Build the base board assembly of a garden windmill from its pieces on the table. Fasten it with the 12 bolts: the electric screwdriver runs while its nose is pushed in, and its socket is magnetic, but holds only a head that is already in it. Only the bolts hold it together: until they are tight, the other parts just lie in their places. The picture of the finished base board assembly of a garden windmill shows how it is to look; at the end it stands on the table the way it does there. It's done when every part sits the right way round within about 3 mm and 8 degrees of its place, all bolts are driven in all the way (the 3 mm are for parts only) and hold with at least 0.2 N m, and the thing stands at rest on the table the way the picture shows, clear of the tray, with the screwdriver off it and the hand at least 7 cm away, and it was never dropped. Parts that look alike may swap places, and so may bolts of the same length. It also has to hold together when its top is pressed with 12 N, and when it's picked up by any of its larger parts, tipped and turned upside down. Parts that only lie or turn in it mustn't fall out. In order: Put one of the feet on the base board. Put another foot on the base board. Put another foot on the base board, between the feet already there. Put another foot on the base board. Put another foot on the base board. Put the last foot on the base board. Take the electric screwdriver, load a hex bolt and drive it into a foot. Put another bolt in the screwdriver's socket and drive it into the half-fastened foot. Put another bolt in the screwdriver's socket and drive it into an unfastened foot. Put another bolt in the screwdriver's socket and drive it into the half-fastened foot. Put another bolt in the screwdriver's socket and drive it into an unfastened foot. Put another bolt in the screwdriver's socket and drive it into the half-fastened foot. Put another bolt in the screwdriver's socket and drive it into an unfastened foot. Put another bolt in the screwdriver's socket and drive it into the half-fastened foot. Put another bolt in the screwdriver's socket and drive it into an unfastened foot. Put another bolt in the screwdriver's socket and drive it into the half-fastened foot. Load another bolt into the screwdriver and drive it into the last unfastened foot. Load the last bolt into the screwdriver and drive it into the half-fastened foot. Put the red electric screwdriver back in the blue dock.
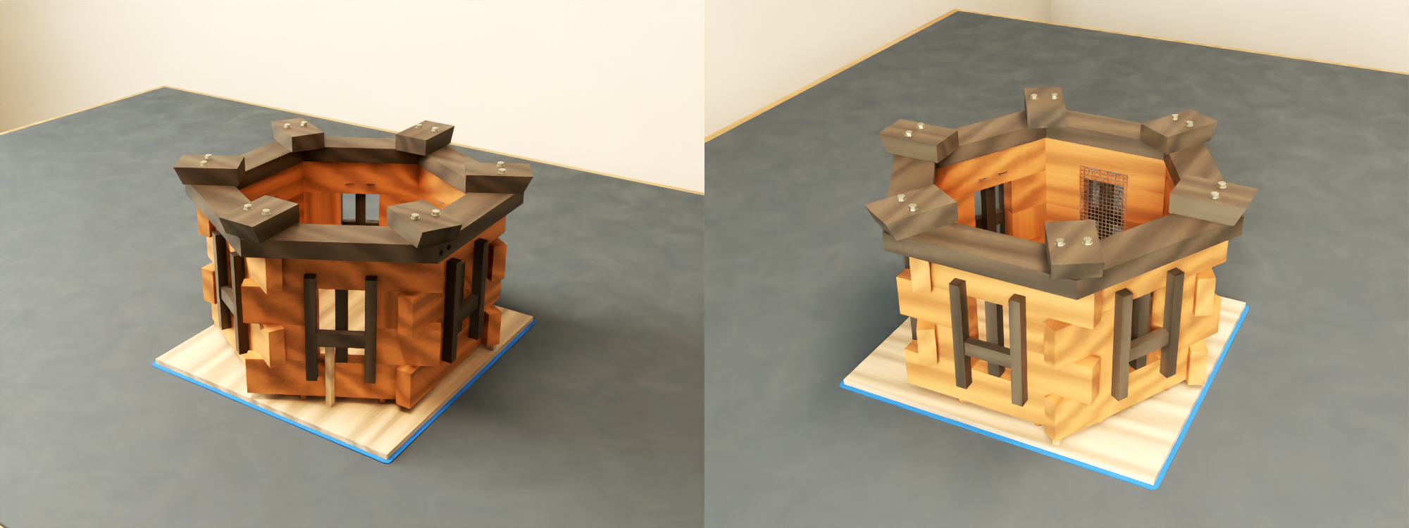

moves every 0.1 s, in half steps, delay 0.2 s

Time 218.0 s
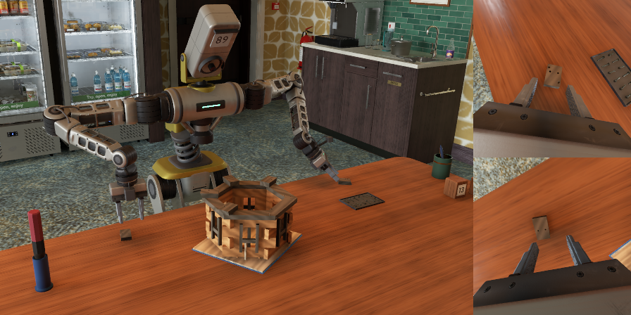C519 R416689622503600499594497533056e354613657 L609697745570570492489500401057e562610802

R494522501501502502500
R498512501
hold
hold
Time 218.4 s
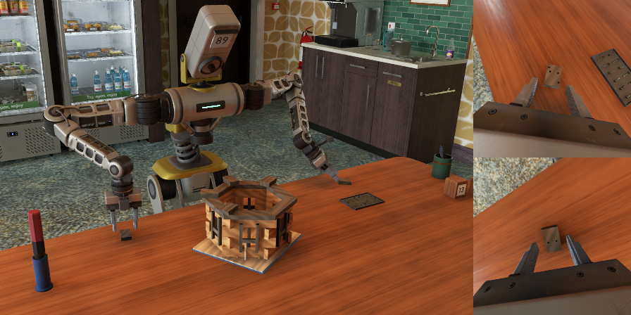C519 R412696624500600501596500528056e354614657 L609697745570571492489500401057e562610803

hold
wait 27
R500502500
R500508500
R500516500500500500495
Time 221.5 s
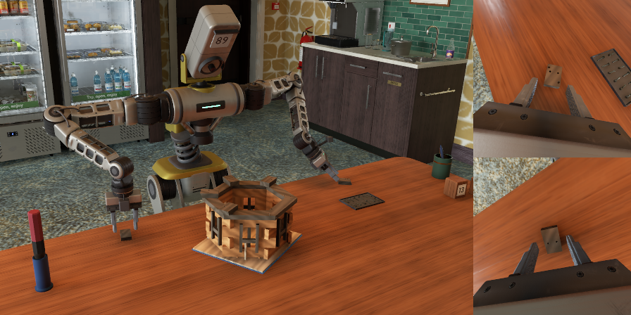C519 R412697624500600501596500528056e354614657 L609697745570571492489500401057e562610803

R499522498
R499524498
R500518500500500500497
R500510500
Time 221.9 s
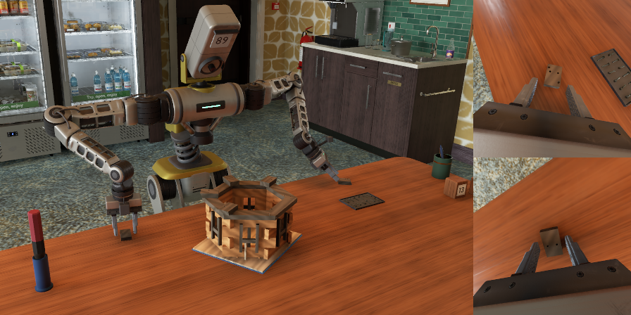C519 R412701624500600501596500528051e355614655 L609697745570571492489500401057e562610803

R499504498
hold
hold
R500500500498500501460
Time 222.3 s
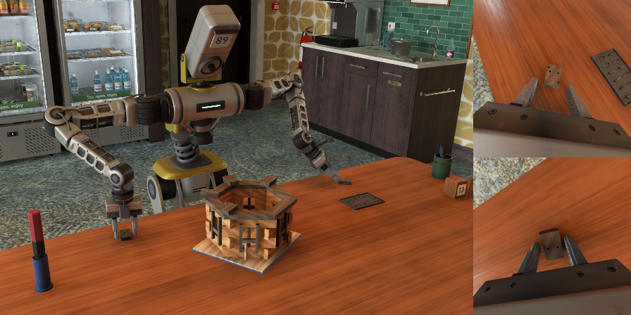C519 R412703624500600501596500528048e356614653 L609697745570571492489500401057e562610803

R500500500498500501460
R501500502500500500490
R500500500500500500490
R500500500500500500490
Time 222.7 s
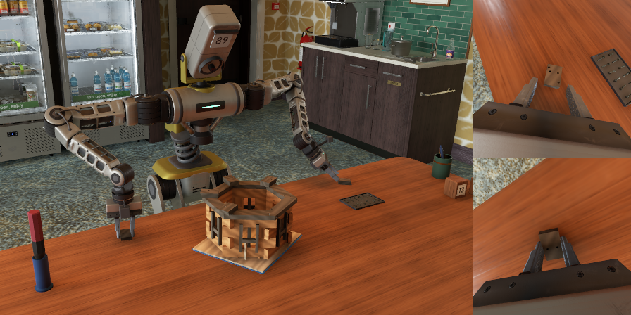C519 R412703624499600500596501528033e356614653 L609697745570571492489500401057e562610803

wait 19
R500494500
R500486500
R504472500500498500500
R509458500502496499500
R520442500500490500500
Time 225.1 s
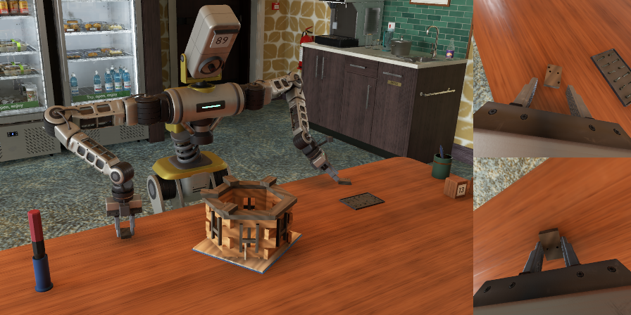C519 R412701624499600500596501529033e355613654 L609697745570571492489500401057e562610803

R532432498500486500500
R546426499500482500500
R556422497500478500500
R565422497500476500500
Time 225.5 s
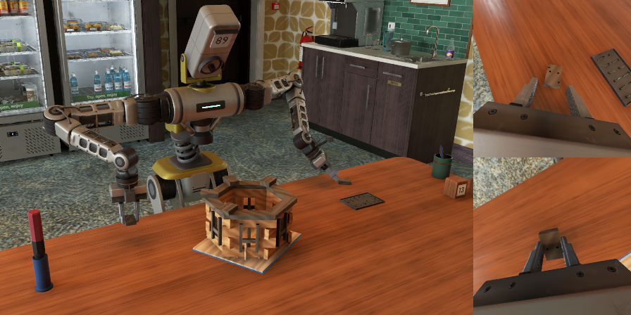C519 R417687624500600500593500536033e355613655 L609697745570571492489500401057e562610803

R571426496502476499500
R575434496502476499500
R580438496500476500500
R582444497500476500500
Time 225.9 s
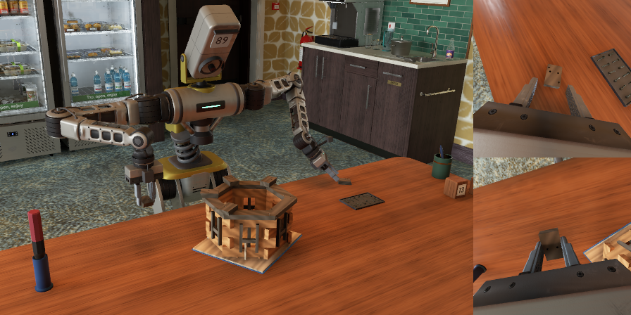C519 R432670623500600500585500553033e361612644 L609697745570571492489500401057e562610803

R586450496500476500500
R591454496500474500500e587462436
R595460496500474500500 Le504498498
R597466495499476498500
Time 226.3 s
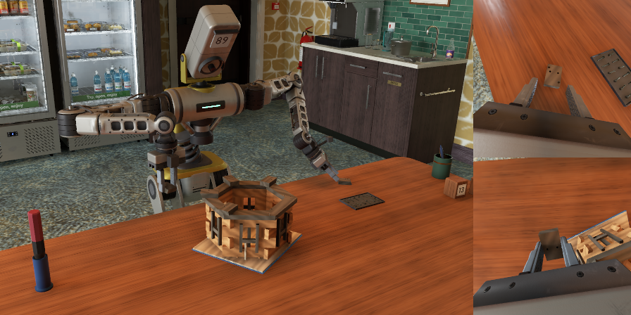C519 R451658622500600500573500568033e376606627 L609697745570571492489500401057e562610803

R597472495501476497500
R599478494502476499500
R601480495499476498500
R601484495499476498500
